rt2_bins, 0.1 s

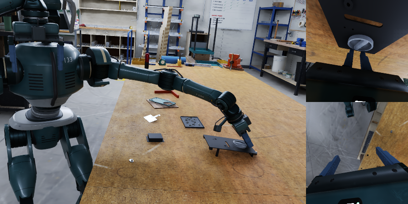R 405 -96 352, 0 0 -100, 0 100 0, 110. L 574 663 42, 29 49 -82, -87 50 0, 20. Base. Camera 1234 -227 511, -81 51 -30, 52 85 6

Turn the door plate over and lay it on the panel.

0 128 128 128 128 128 128 0 127 125 128 128 128 128 208 128 128 128
